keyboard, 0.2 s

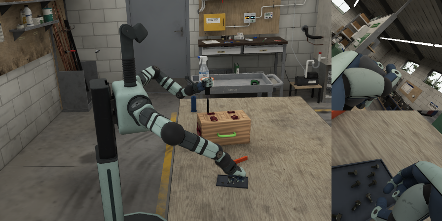R 285 867 1355, -9 96 28, 96 1 29, 3, tips 15 28 90, 15 50 91, 5 37 62, -8 34 56. L 230 525 1881, 11 -30 -95, -95 26 -19, 0, tips 33 -53 86, 16 -30 66, 5 -27 62, -7 -25 57. Base. Camera 892, -2 34 94, 100 5 0

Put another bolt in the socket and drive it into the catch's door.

L> ring -1 0 0
